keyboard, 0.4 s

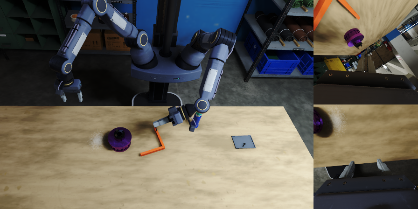R -359 835 693, 0 100 0, -100 0 -5, 68. L 63 801 542, -89 41 -21, -9 -61 -79, 7. Base. Camera 987, 6 77 63, 100 -8 0

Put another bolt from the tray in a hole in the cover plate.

L> a72 f5 s4 i24 q9 j15 x7
